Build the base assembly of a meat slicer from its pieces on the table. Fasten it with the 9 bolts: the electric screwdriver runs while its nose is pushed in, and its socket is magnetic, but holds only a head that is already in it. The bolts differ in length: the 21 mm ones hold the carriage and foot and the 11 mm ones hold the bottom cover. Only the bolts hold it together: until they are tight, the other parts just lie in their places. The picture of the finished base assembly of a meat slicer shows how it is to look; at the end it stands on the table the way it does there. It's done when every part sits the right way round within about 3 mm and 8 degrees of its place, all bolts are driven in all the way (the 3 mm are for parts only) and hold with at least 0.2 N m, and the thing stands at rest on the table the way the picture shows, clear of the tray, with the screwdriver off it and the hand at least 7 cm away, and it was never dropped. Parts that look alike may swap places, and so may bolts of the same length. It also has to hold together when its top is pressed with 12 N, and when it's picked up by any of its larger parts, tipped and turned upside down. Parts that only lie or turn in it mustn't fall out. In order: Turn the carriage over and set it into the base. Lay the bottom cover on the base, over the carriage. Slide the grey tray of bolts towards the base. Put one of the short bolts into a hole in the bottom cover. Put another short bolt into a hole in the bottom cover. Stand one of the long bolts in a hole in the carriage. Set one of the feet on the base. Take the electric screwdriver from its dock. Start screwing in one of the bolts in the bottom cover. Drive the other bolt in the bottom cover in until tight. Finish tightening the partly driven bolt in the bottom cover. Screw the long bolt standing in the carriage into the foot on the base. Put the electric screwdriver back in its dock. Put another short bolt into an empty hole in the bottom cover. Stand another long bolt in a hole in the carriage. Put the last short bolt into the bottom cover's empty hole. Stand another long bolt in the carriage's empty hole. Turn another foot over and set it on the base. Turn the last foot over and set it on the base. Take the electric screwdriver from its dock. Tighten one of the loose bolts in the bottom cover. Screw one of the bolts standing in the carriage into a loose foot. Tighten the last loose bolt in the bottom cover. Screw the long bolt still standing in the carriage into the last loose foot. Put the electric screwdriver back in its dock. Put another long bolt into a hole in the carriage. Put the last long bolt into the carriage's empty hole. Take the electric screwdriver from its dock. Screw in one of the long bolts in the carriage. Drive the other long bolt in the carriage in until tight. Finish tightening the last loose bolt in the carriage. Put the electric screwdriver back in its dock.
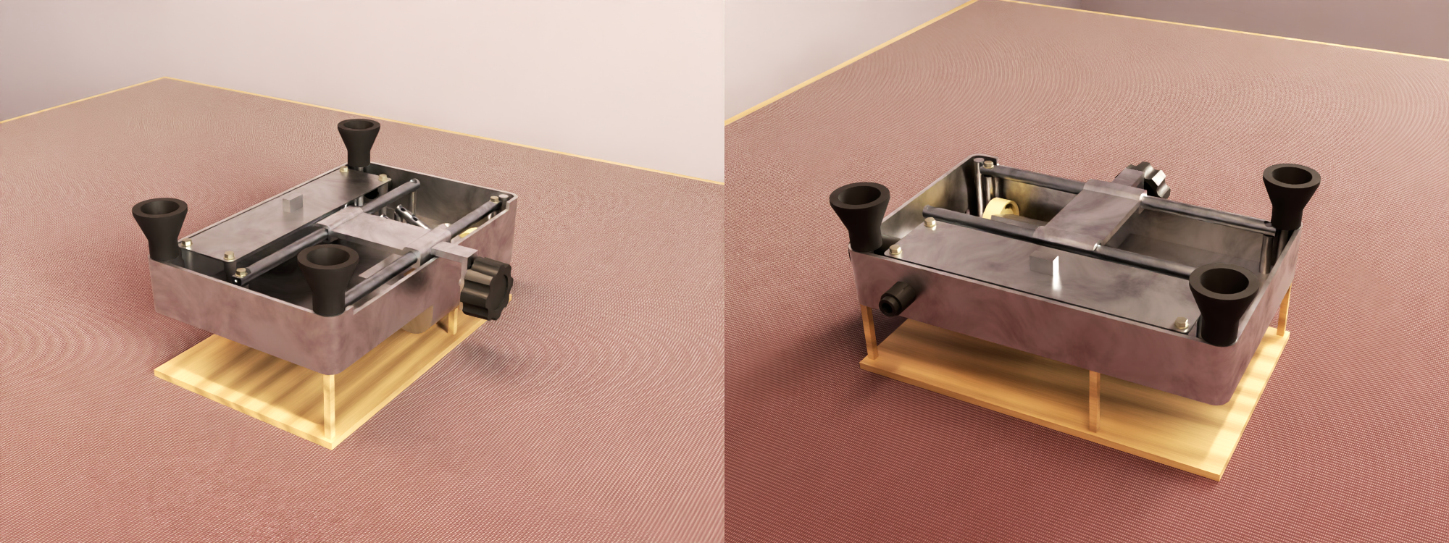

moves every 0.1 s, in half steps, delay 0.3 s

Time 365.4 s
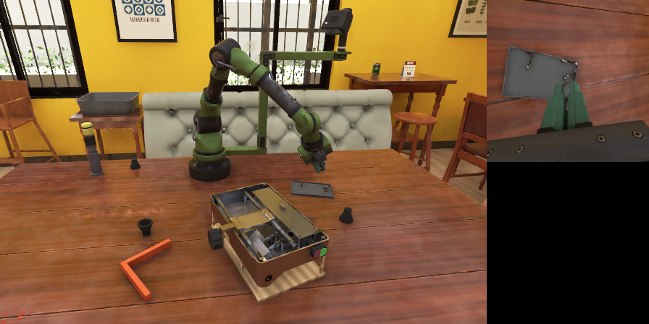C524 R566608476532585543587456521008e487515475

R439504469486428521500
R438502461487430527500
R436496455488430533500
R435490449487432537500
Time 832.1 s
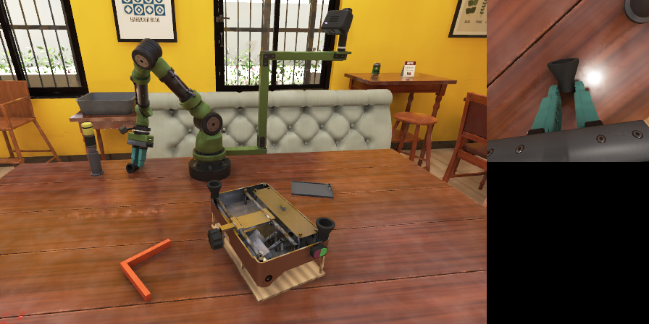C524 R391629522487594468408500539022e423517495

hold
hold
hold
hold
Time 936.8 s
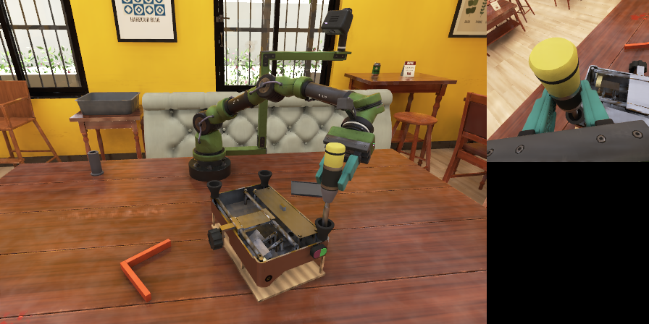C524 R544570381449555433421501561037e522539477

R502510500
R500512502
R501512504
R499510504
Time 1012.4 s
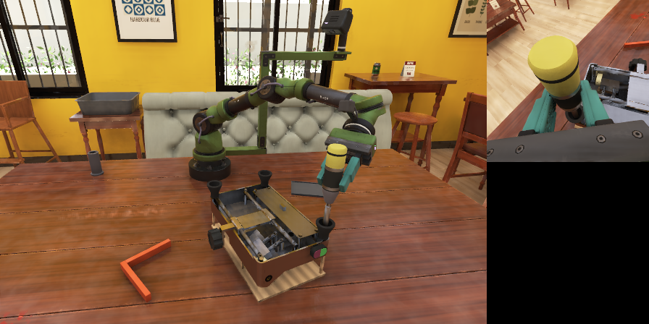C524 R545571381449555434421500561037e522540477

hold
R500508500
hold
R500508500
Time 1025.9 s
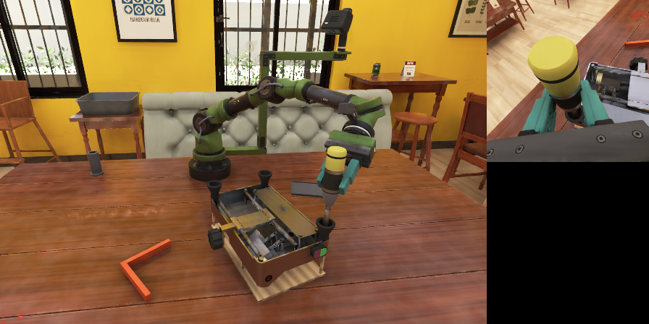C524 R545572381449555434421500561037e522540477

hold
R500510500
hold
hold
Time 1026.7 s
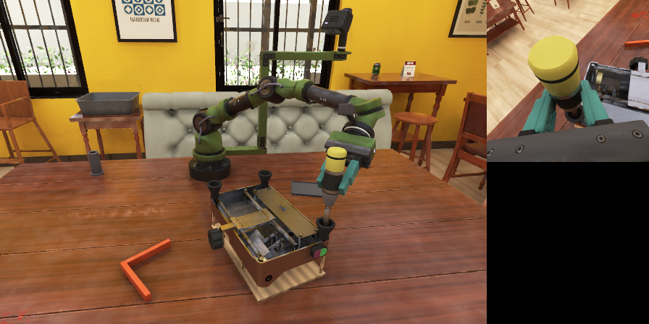C524 R545572381449555434421500561037e522540477

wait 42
R500506500
R500498500
R500488500
R500474502
R497456507
R490442514
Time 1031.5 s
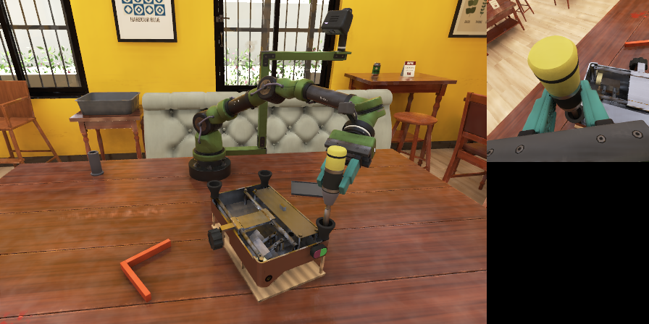C524 R545572381449555434421500561037e522540477

R476446525
R465456541
R450470557
R440484567e436412557
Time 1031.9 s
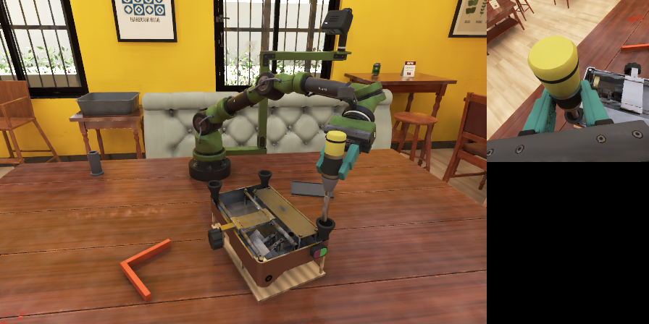C524 R544563383450556434421501561037e521538478

R436494571502502500500e419420544
R437500575e415432537
R436504578
R436508580500500500500
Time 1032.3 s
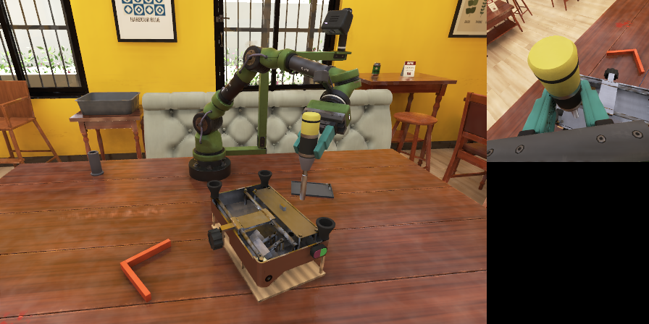C524 R532558397450556434421501561037e511519490

R437514577e422462537
R440516571
R447514561
R459514551
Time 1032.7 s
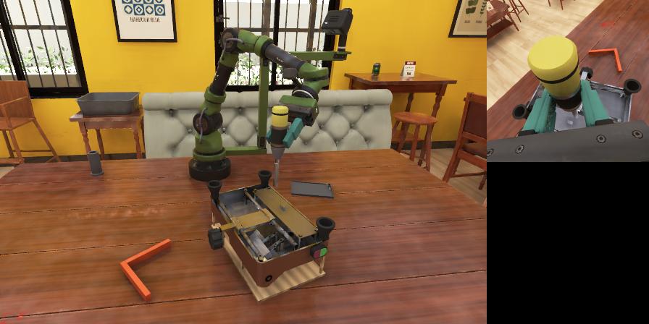C524 R518560414450556434420501561037e493506501

R472512534
R483508519
hold
hold
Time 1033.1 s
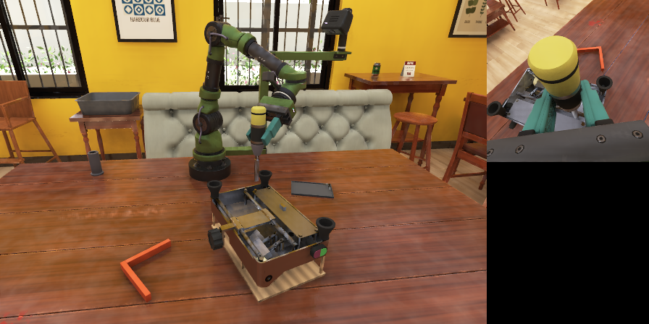C524 R508563427450556434421501561037e480501508

hold
hold
hold
hold
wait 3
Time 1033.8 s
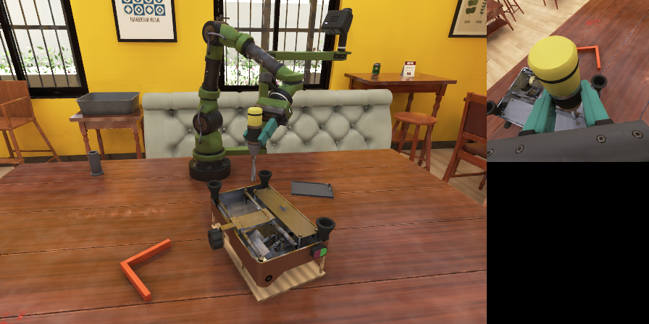C524 R506564428450556434421501561037e478501509

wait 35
R500502502
R503512506
R506522509
R508530509
R508532509
R505522505
R502510502
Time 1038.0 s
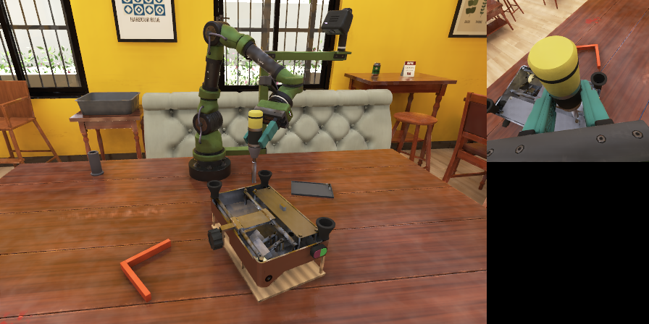C524 R507567429450556434421501561037e479501509

R500506500
R500504500
R500504502
hold
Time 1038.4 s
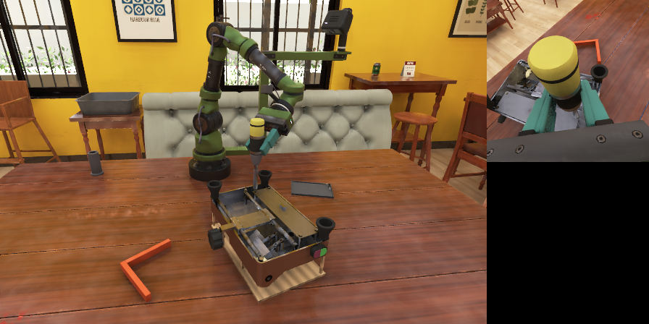C524 R508572430450556434421501561037e481502507

hold
hold
hold
hold
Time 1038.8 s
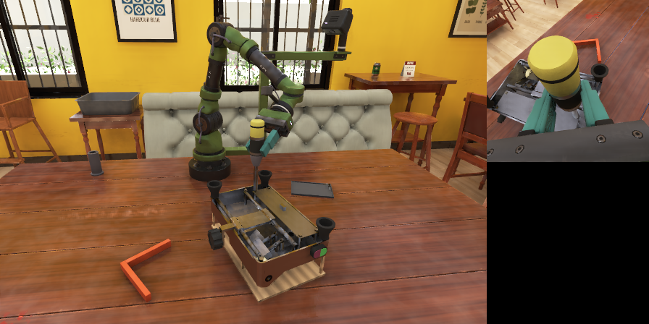C524 R508573431450556434421501561037e482502507

hold
R498504500
R498506502
R498506502
R498506500
R500506500
R500504500
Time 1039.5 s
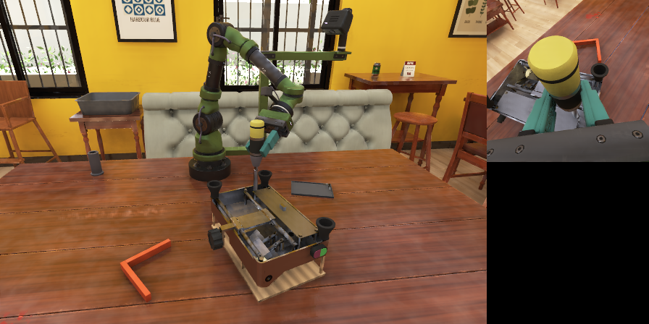C524 R508573431450556434421501561037e482502507

hold
hold
R498504502
hold
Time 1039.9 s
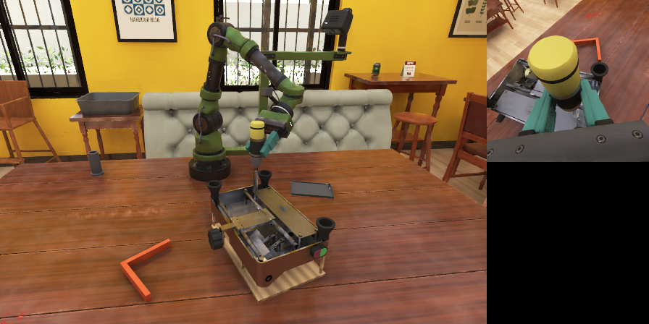C524 R508574431450556434421501561037e482502507

R498504502
R496504501
hold
R498506498
hold
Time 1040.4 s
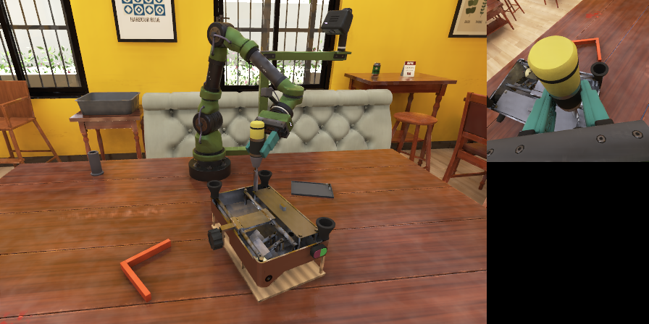C524 R508574431450556434421502561037e482502507

hold
R500504500
hold
hold
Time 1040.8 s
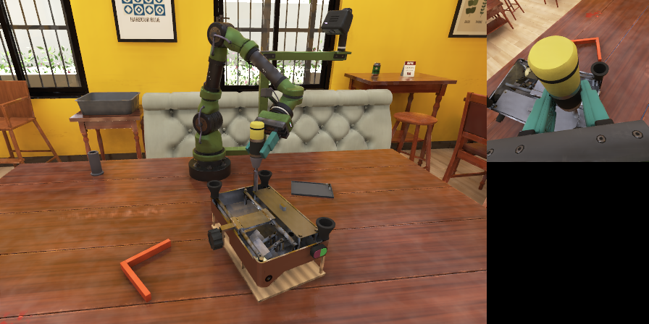C524 R508574431450556434421501561037e482502507

R498504500
hold
hold
R498504500
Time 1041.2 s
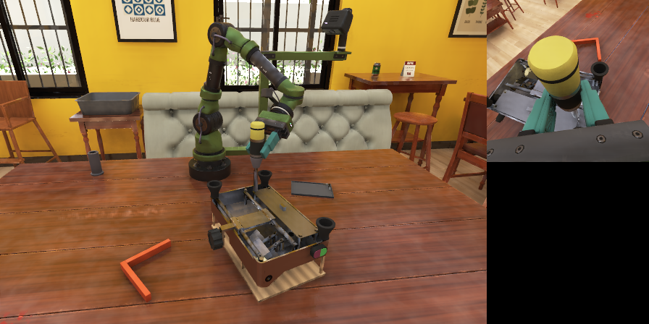C524 R508574431450556434421501561037e482502507

hold
hold
hold
R498506500
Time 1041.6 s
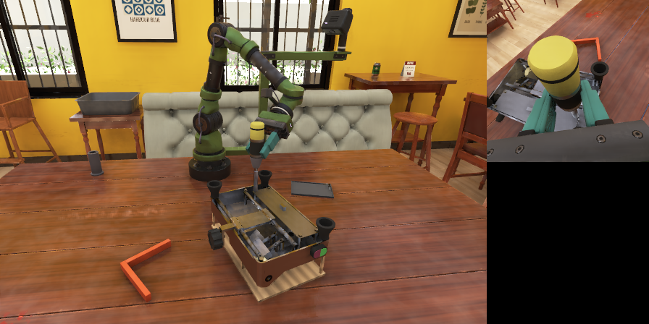C524 R508574431450556434421501561037e482502507

R498508500
R498508500
hold
R498506500
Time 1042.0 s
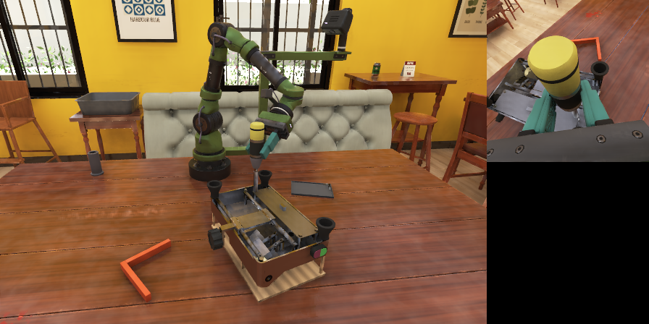C524 R508575431450556434421501561037e482502507

hold
R498506500
hold
R498506500
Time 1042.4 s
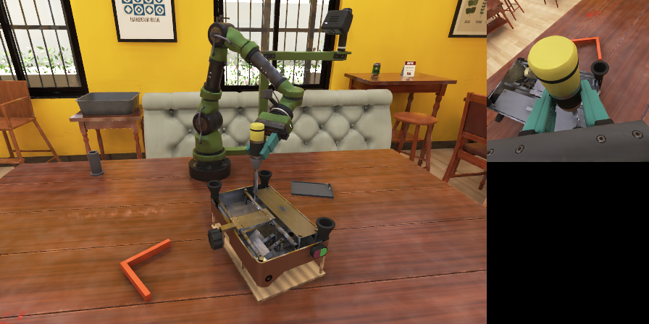C524 R508575431450556434421501561037e483502507

hold
R498506500
hold
hold
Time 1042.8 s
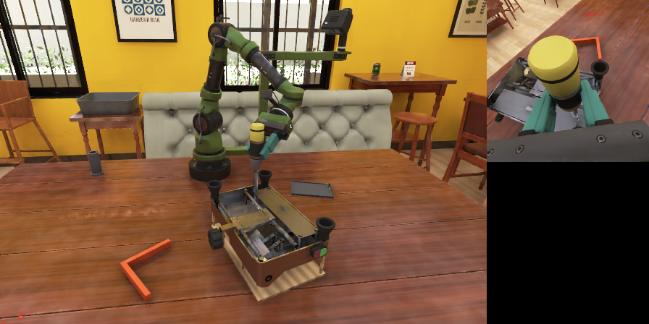C524 R508575431450556434421501561037e483502507

hold
R498506500
hold
R498508500
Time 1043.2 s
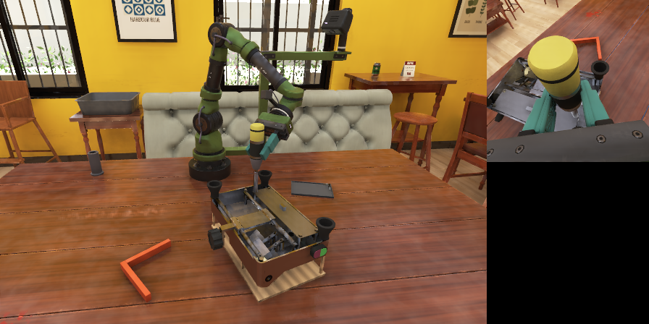C524 R508575431450556434421501561037e483502507

hold
hold
hold
hold
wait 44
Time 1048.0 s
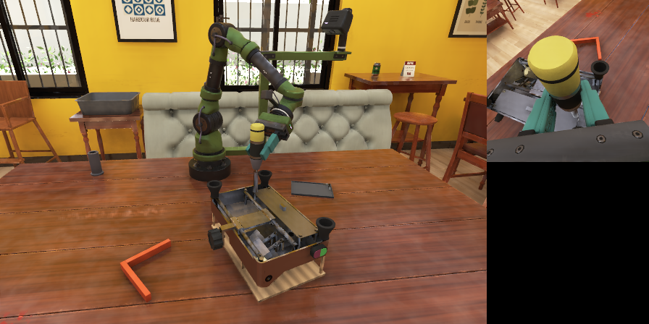C524 R508576431450556434421501561037e483502507

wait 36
R498504500
R498498500
R498486498502504500500
R496476499502508500500
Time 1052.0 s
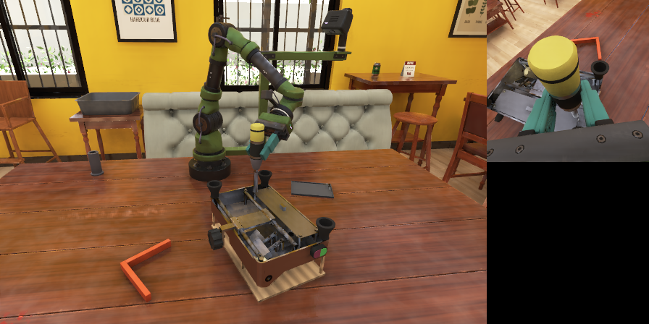C524 R508576431450556434421501561037e483502507

R489466498502520500500
R483464497500536500500
R475470499500554502500
R472476501500566502500
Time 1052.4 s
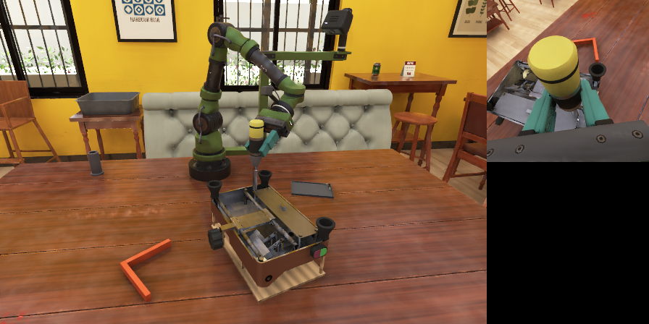C524 R507572431447557437424501565037e482502507

R472482503500566500500
R478486502498560500500
R484490501498544500500
R490494502500528500500
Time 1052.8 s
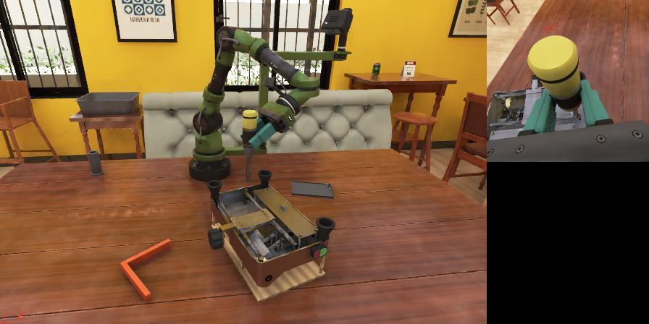C524 R502566431425557466458500591037e490505501

R496496501500514500500
hold
hold
hold
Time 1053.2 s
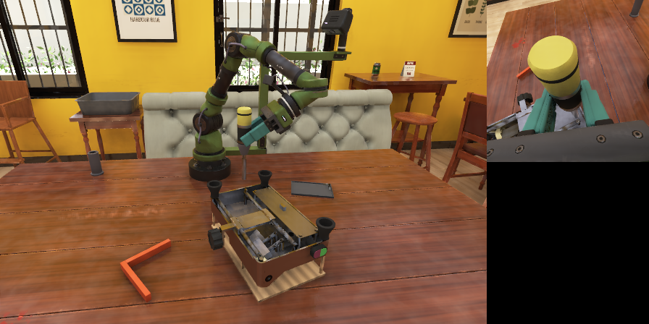C524 R499564431419558490487500599037e497509495

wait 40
R500504500
R504514501
R507526503
R507532505
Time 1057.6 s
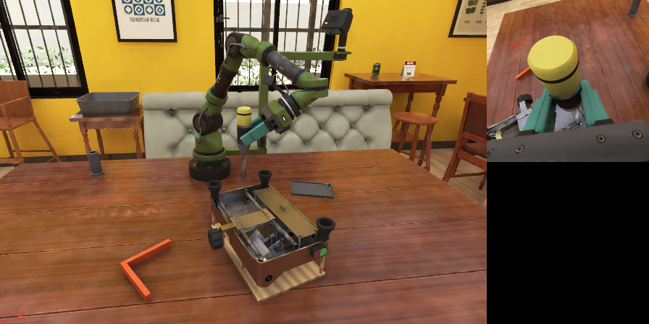C524 R499564431419558490488500599037e497510494

R507528503
R504518501
R502510500
R500506500
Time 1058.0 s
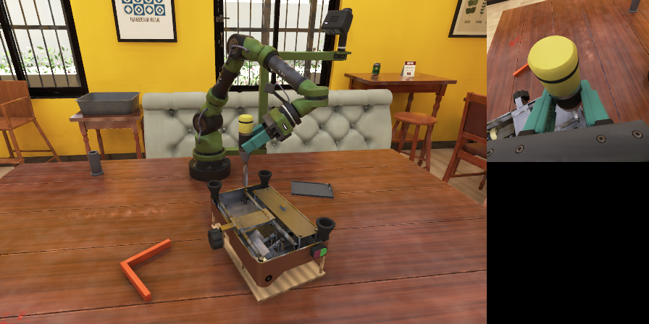C524 R500571432419557490488500599037e498511493

R500504500
R500504500
hold
hold
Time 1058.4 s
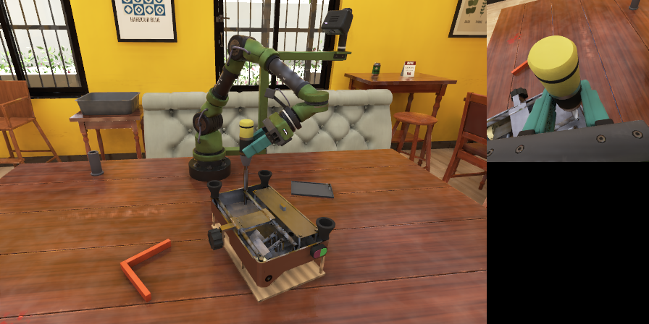C524 R501573432419557490488500599037e499511492

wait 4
R500496502
R500490500
R500478500
R498464498
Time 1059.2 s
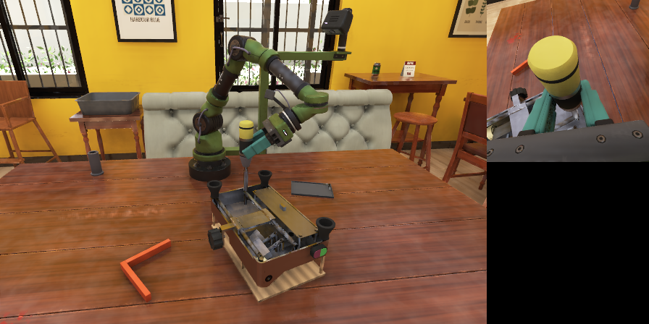C524 R500574432419557490488500599037e499511492

R494460499
R491466498
R493478497
R498490498
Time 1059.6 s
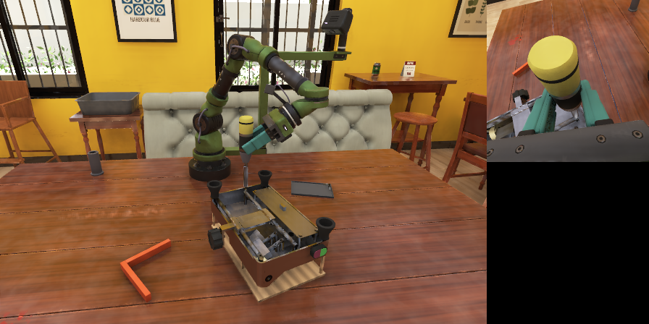C524 R500569432419558490488500599037e498511493

hold
hold
hold
hold
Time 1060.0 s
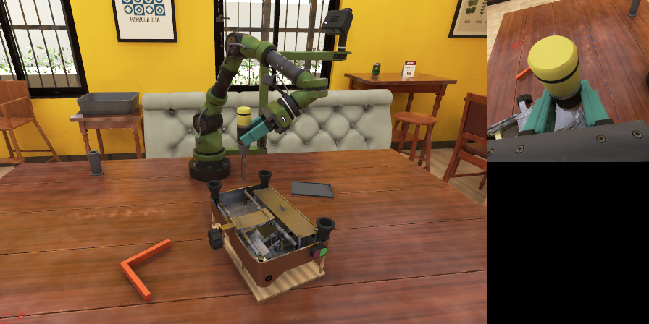C524 R499564431419558490488500599037e497509494

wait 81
R500498502
hold
hold
R498500500
hold
R500498500
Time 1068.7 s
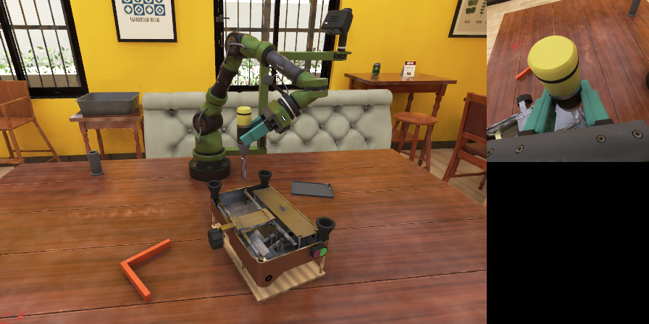C524 R499564432419558490488500599037e497509494

hold
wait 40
R502502500
R504512501
R506524501
